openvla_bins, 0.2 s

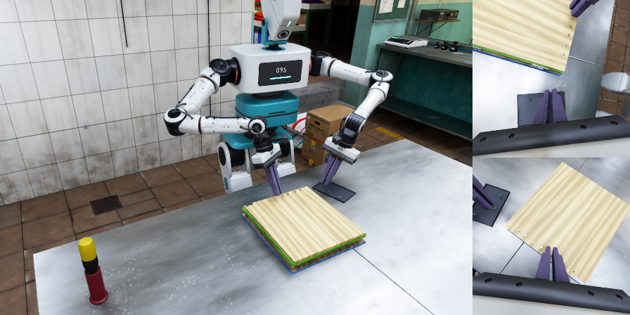R 152 125 1286, 29 92 26, -56 38 -74, 6. L 355 92 1385, -31 85 43, -76 -49 43, 7. Base. Camera 1555, 2 -88 -47

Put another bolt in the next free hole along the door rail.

128 128 128 128 128 128 11 138 127 136 149 128 88 20 128 128 128
